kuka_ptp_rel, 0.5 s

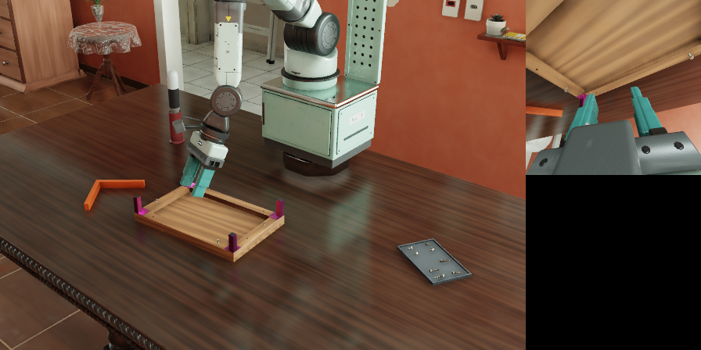R joints -1 44 7 124 -124 20 -36, 472 -15 106, 40 -16 -90, 29 96 -4, 50. Camera 1365 983 815, -67 -58 -46, -65 76 0

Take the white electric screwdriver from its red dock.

PTP_REL {A1 -21.22, A2 1.15, A3 -37.01, A4 -1.87, A5 14.57, A6 -29.82, A7 -2.50}
